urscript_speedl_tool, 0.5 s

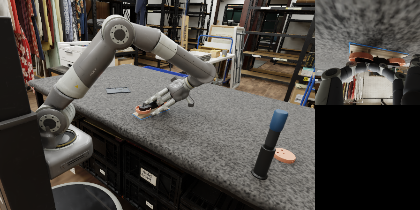R 44 377 914, -62 69 38, -52 0 -85, 5, tips 0 -15 157, 30 121 160, 0 13 160, -30 123 158. Base. Camera 427, 3 40 92, 100 -7 0

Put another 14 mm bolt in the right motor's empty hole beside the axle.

speedl(in_tool([-0.006, -0.001, -0.008, 0.00, 0.02, 0.00]), a=5)
rq_move(245)
set_thumb([0.000, 0.000, 0.000])
set_index([0.000, 0.000, 0.000])
set_middle([0.000, 0.000, 0.000])
set_ring([0.000, 0.000, 0.000])
set_base([0.000, 0.000, 0.000])
